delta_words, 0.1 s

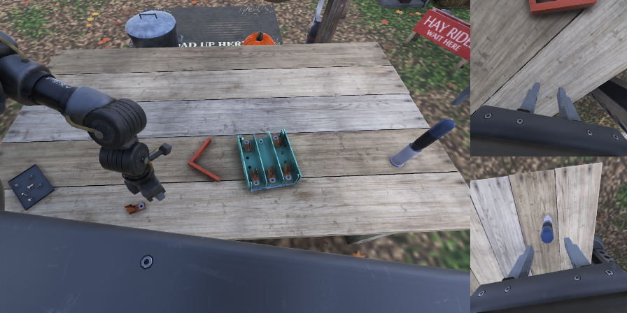R 598 417 375, 0 100 0, 17 0 -99, 60. L -232 600 227, 0 100 0, 62 0 -78, 36. Base. Head 7 60. Camera 695, 0 87 50, 100 0 0

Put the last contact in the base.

R right 0 tipaway 0 L left 54 down 3 near 15 cw 11 B500500500
